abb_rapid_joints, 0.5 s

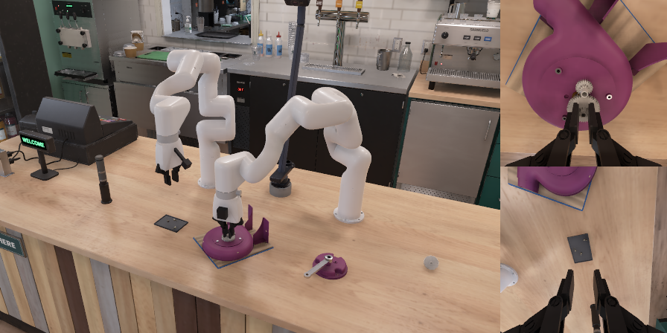R joints 28 -14 -17 130 -4 63 -62, 454 -263 234, 0 0 -100, 96 -26 0, 28. L joints 33 24 7 110 -4 47 -131, 476 -16 83, -1 1 -100, -10 99 1, 13. Camera 1584 590 962, -81 -38 -44, -43 90 0
T_ROB_R: MoveAbsJ [27.7,-14.2,-16.8,130.2,-4.3,63.5,-61.5], vmax, fine, tool0;
T_ROB_R: g_MoveTo 27.9;
T_ROB_L: MoveAbsJ [33.0,24.5,7.4,109.7,-4.5,47.1,-131.4], vmax, fine, tool0;
T_ROB_L: g_MoveTo 13.0;

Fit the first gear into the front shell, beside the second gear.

T_ROB_L: MoveAbsJ [31.5,24.9,9.0,109.4,-4.9,47.5,-131.2], vmax, fine, tool0;
T_ROB_L: g_MoveTo 24.2;
